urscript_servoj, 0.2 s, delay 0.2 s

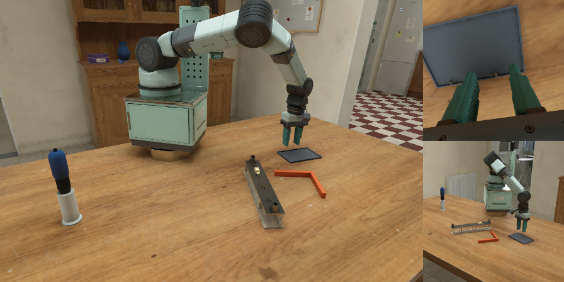R joints -71 70 46 93 -66 48 -64, -105 477 55, 0 0 -100, 52 -85 0, 40. Camera 911 387 472, -89 -21 -40, -24 97 2
servoj([-1.2437, 1.2198, 0.8107, 1.6276, -1.1480, 0.8428, -1.1198])
rq_move(146)

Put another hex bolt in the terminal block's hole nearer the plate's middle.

servoj([-1.2650, 1.2549, 0.7919, 1.6057, -1.1688, 0.8235, -1.1228])
